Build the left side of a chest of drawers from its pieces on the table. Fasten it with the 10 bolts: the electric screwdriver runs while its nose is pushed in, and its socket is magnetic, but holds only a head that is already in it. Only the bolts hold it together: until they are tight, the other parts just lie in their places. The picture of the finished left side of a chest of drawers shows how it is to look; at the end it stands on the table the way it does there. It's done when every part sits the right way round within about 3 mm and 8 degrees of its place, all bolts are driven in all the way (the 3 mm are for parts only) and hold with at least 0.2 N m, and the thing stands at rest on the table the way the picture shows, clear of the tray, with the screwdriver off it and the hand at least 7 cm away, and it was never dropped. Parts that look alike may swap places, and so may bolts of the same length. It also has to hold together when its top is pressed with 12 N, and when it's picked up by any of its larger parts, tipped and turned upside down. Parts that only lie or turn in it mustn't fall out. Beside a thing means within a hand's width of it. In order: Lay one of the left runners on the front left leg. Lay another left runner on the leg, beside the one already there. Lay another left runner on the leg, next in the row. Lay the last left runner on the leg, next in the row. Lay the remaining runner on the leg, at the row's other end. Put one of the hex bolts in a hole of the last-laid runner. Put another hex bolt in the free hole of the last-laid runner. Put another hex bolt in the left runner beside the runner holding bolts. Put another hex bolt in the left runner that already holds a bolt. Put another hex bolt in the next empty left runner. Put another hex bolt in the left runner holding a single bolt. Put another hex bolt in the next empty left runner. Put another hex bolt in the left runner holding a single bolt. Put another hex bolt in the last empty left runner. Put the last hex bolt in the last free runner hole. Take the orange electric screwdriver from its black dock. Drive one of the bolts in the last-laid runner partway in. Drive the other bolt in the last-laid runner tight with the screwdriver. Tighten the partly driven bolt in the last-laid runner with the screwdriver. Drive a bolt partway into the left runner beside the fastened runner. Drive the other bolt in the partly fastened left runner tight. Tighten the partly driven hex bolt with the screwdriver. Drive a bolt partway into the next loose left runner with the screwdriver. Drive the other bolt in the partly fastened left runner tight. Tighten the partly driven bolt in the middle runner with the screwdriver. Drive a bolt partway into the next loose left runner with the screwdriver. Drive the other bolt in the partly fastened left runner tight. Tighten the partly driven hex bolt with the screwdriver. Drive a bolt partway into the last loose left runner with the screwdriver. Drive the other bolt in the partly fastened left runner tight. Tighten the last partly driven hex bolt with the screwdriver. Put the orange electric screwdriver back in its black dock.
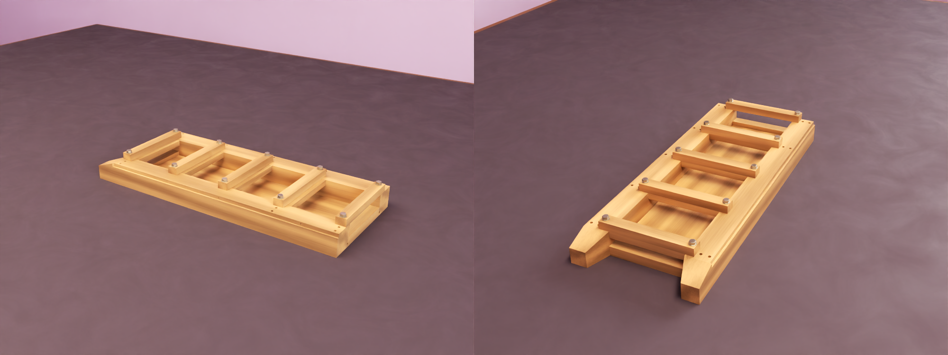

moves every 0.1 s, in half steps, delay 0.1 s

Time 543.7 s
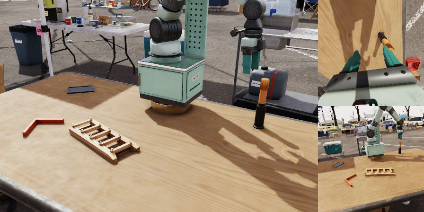C524 R594591537504600497560500580067e536480570

R572510535504462506500
R554512525502470506503
R534514512502480504500
R518516506502490500500
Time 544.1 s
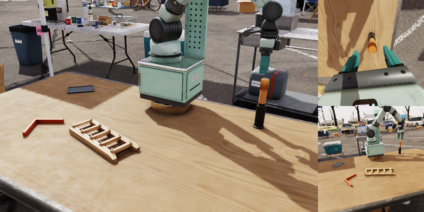C524 R608594543500600500536500593070e545486565

hold
hold
R500500498500500500500
hold
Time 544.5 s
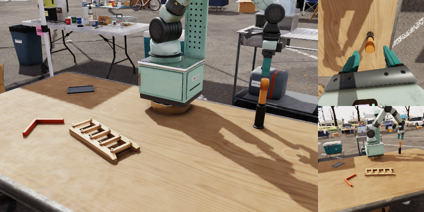C524 R610595544500600501534499594070e547488564

hold
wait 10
R500502500500500500495
R500514498
R502532492500500500489
